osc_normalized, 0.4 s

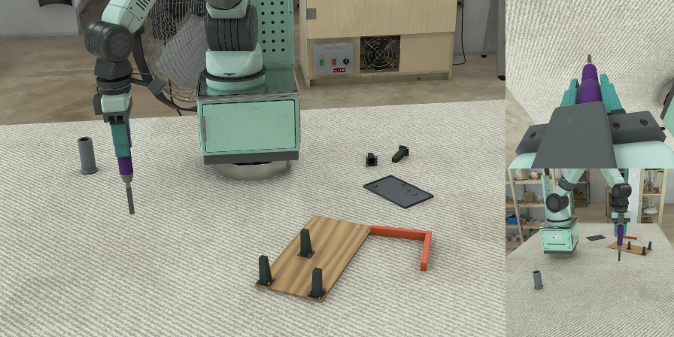R 402 -265 245, 0 1 -100, -100 -3 0, 35. Camera 1819 -7 840, -91 0 -42, 3 100 -4

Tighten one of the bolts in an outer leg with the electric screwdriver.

[0.347, 0.454, -0.050, -0.004, -0.001, 0.354, 0.47]
